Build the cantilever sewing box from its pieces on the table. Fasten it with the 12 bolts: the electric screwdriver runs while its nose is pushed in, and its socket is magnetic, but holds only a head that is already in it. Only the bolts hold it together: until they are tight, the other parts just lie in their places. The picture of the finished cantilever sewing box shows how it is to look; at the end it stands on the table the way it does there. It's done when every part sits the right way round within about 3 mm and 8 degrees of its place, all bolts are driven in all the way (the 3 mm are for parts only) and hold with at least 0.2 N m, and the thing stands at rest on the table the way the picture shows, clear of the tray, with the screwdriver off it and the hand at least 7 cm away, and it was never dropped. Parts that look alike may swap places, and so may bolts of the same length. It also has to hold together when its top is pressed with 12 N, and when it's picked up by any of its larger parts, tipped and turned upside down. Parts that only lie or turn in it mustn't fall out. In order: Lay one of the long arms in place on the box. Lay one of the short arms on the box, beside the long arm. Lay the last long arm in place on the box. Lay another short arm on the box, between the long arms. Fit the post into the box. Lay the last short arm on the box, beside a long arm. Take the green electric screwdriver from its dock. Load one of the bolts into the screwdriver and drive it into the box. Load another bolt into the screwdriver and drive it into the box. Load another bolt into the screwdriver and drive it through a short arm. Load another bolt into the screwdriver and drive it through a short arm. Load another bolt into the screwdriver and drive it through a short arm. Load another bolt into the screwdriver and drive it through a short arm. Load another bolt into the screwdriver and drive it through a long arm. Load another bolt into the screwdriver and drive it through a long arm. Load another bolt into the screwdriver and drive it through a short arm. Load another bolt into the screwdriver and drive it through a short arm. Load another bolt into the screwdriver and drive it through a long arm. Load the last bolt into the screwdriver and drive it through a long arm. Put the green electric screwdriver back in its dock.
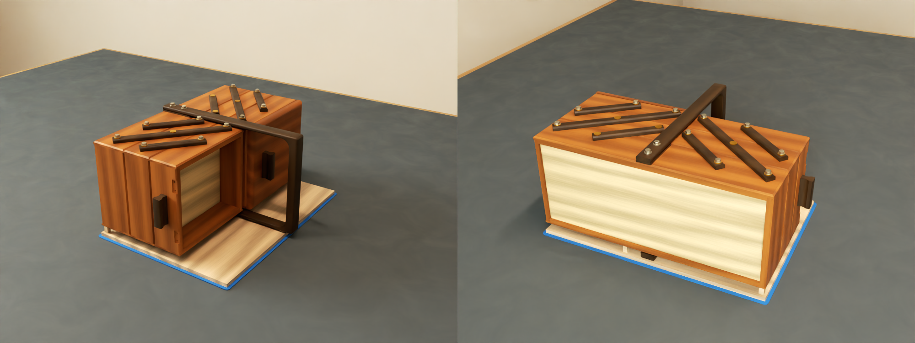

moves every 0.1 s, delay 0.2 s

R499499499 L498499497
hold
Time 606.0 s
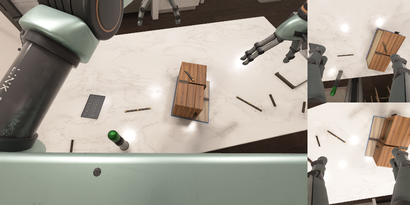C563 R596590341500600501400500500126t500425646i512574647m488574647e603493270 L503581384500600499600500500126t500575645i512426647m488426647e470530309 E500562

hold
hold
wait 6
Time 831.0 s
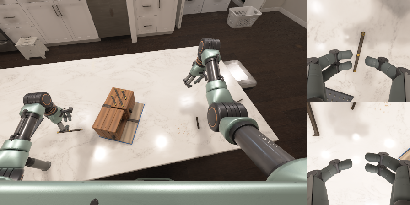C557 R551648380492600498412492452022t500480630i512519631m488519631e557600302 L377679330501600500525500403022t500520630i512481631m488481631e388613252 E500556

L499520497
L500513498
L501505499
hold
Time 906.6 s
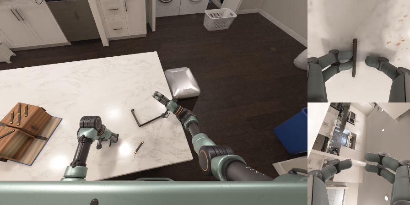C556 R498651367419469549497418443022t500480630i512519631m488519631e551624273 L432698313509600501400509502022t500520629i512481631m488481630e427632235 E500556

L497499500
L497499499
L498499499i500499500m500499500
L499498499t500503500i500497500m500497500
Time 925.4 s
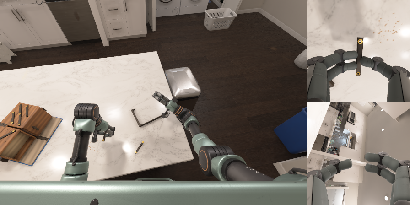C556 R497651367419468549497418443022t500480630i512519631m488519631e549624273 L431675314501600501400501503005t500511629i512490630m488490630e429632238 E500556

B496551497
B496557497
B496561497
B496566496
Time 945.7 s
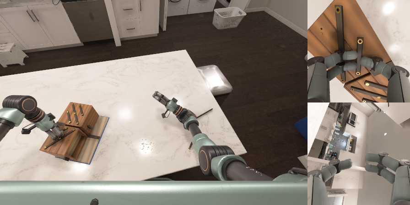C556 R498651367419469549497418443022t500480630i512519631m488519631e551624274 L377665313509599492435512575004t500511629i512490630m488490630e372598239 E500556

Lt500505500i500496500m500496500
hold
hold
Lt500504502
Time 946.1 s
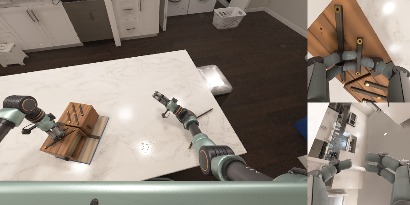C556 R498651367419469549497418443022t500480630i512519631m488519631e551624274 L377665313509599492435512575007t500511628i512488630m488488630e372598239 E500556

hold
hold
Lt500504503
hold
Lt500504503
Lt500504503
hold
Lt500504503
hold
Lt500504504
Lt500505504
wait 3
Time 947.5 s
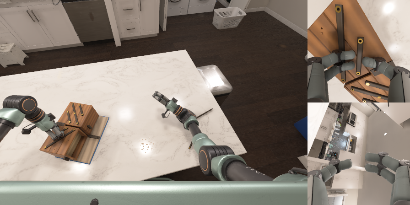C556 R498651367419469549497418443022t500480630i512519631m488519631e551624274 L377665313509599492435512575012t500515628i512486630m488486630e372598239 E500556

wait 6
Lt500505504
hold
L500501499t500506504
hold
hold
hold
hold
Lt500507503i500499500m500499500
L500501499
L500500499t500507503i500498500m500498500
L500498499t500507503
L500496500t500507503i500498500m500498500
L500493499
L501489499t500504501i500498500m500498500
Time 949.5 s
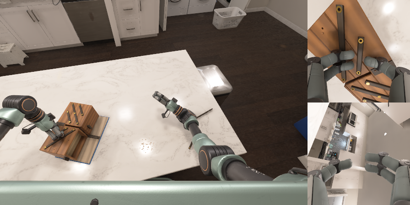C556 R498651367419469549497418443022t500480630i512519631m488519631e551624274 L377664313509599492435512575018t500519630i512484630m488484630e372598239 E500556

L502485499t500499499m500498500
L502483499t500497498i500498500m500498500
L501483499t500496498
L501485499
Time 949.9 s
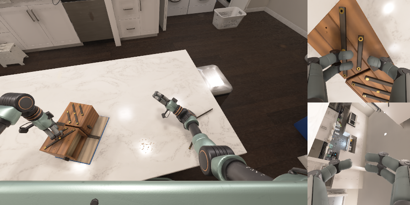C556 R498651367419469549497418443022t500480630i512519631m488519631e551624273 L377661313509599492435512575025t500524632i512482630m488482630e370594239 E500556

L501488498
L501492498
L501496498
hold
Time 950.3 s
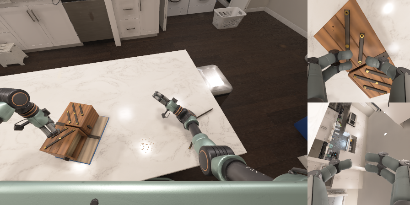C556 R498651367419469549497418443022t500480630i512519631m488519631e551624273 L377655313509599492435512575023t500521630i512481630m488481631e367589239 E500556

hold
hold
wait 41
R503500499500499498500t500499500i500501500m500501500
R510504498499496493500
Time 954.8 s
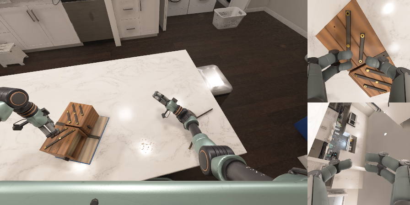C556 R498651367419469549497418443022t500480630i512519631m488519631e551624273 L377654312509599492435512575023t500521630i512481630m488481631e366588239 E500556

R516508498497494487500i500502500m500502500 L501498499
R520510497497492482500t500499500i500501500 L501498499
R522511497496490479500t500498500i500501500
R523512497495490477500i500501500m500501500
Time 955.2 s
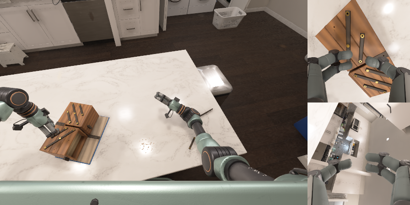C556 R501653366414478545491417444024t500479630i512520631m488520631e555625272 L377654312509599492435512575023t500521630i512481630m488481631e366588239 E500556

R523511496495490476500i500502500m500501500
R524511494495491475500t500499500m500501500
R526510493494492474500t500499500m500502500
R527510493494493473500t500499500
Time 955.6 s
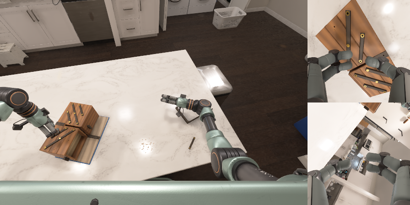C556 R510660365406512532472420447027t500477630i512521631m488521631e562625272 L377654312509599492435512575023t500521630i512481630m488481631e366588239 E500556

R526509494494494474500t500498500i500501500m500502500
R525510493494495474500
R522510491494495474500i500502500
R521510491494495473500t500499500m500501500
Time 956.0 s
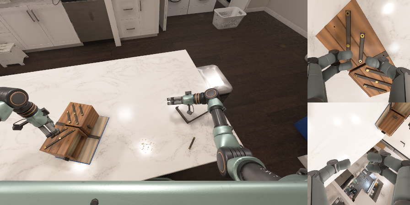C556 R521665362416550520447432449030t500476630i512523631m488523631e566624272 L377654312509599492435512575023t500521630i512481630m488481631e366588239 E500556

R521509491495496474500t500498500i500502500m500501500
R520508492495497475500m500501500
R519508492495497475500t500499500
R519507493495497475500
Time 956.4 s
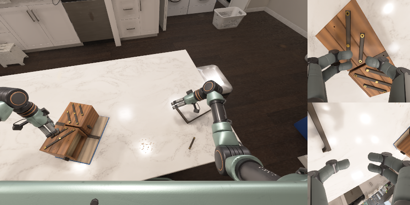C556 R531671359441580510428453450033t500475629i512524631m488524631e564624273 L377654312509599492435512575023t500521630i512481630m488481631e366588239 E500556

R518507492494498477500
R517510492495499478500
R514515493496499482500
R509522494497499488500
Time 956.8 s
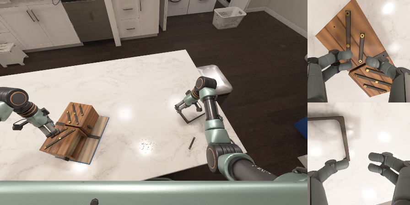C556 R539675356473596501416477450034t500474629i512525631m488525631e557623275 L377654312509599492435512575023t500521630i512481630m488481631e366588239 E500556

R505524496498499493500
R502521497
R500515498
hold
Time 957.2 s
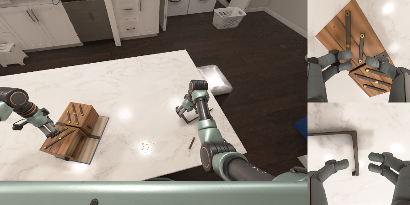C556 R544685353492600496414491450035t500474629i512525631m488525631e552623276 L377654312509599492435512575023t500521630i512481630m488481631e366588239 E500556

R500501499
hold
hold
hold
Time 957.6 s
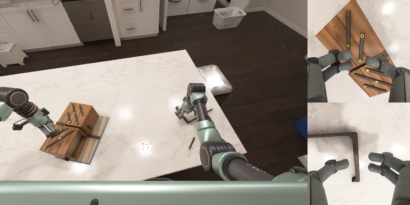C556 R544689353492600496414492450035t500474629i512525631m488525631e552623276 L377654312509599492435512575023t500521630i512481630m488481631e366588239 E500556

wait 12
Rt500502499i500499499m500499499
R501501499t500504499i500497499m500497499
R502503499t500508497i500494497m500494497
R502503500t500513495i500489496m500489496
R502503500t500516492i500486494m500486494
R502503499t500511495i500490496m500490496
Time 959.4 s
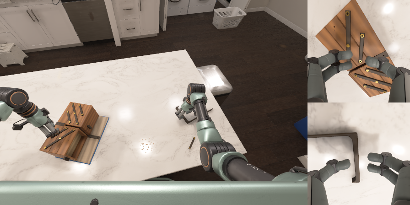C556 R544690353492600496414492450028t500477628i512523630m488522630e552623276 L377654312509599492435512575023t500521630i512481630m488481631e366588239 E500556

R501504499t500491505i500506504m500506504
R501505499
R501505499
R501505499
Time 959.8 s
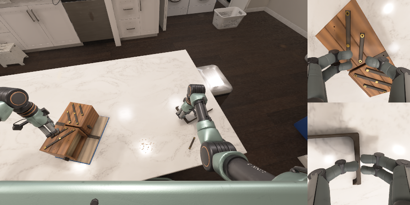C556 R544691353492600496414492450005t500489623i512512626m488512626e552623276 L377654312509599492435512575023t500521630i512481630m488481631e366588239 E500556

R501505499
R501505499m500501500
R500505499
R500504500
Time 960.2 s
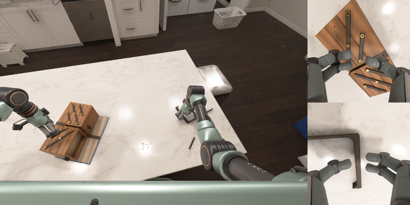C556 R544694353492600496414491450026t500478629i512521631m488520631e553622277 L377654312509599492435512575023t500521630i512481630m488481631e366588239 E500556

R501504500
R501504499
R500505499
R500505498
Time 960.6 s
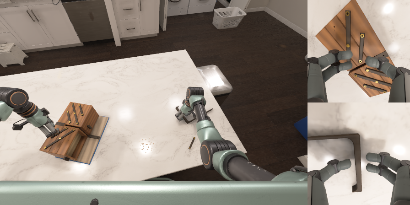C556 R544696353492600496414492450026t500478629i512521631m488521631e553622278 L377654312509599492435512575023t500521630i512481630m488481631e366588239 E500556

R500503499
R501502499
R501502499
R501499499t500500501
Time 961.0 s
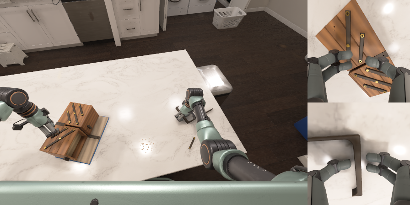C556 R544699353492600496414492450026t500478629i512521631m488521631e553622278 L377654312509599492435512575023t500521630i512481630m488481631e366588239 E500556

hold
hold
hold
hold
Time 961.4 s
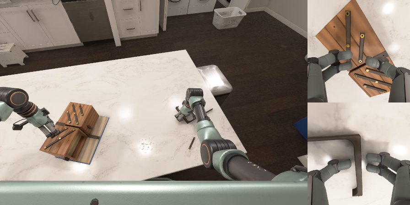C556 R544698353492600496414492450026t500478629i512521631m488521631e553622278 L377654312509599492435512575023t500521630i512481630m488481631e366588239 E500556

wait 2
Rt500505500i500495500m500495500
hold
R500501499i500495500m500495500
Rt500503500i500495500m500495500
Ri500495500m500495500
